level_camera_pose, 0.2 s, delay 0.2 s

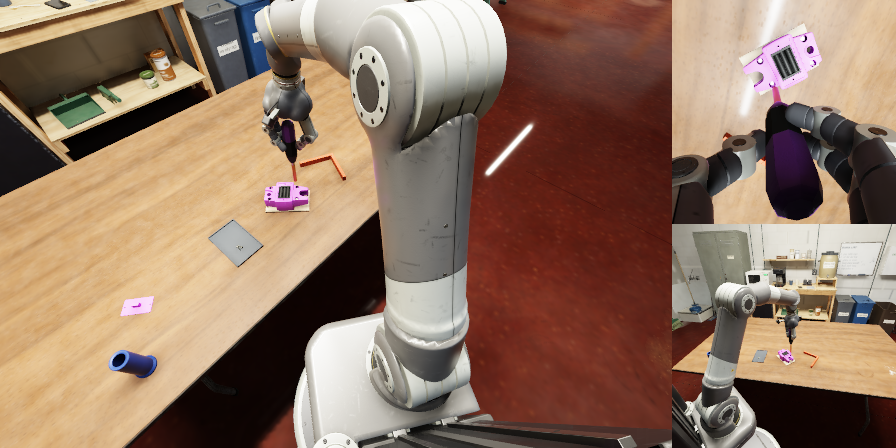R -121 491 616, -9 99 13, -89 -14 44, 22, tips 0 -24 173, 30 10 175, 0 21 178, -30 99 175. Base. Camera 722, 0 83 56, 100 0 0
R470623404491599513411486544022t500500500i500500500m500500500r500500500 B500500500

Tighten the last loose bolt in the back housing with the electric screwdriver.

R469625402492599511411487544007t500520492i500489495m500477491
